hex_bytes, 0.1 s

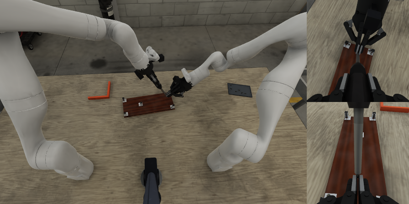R 99 734 537, -75 64 -17, -23 0 97, 2. L 10 591 518, 41 91 9, 44 -11 -89, 28. Camera 813, 0 84 55, 100 0 0

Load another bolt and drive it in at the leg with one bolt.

800800800800800800FFF8037FC80680280A6B2FFD
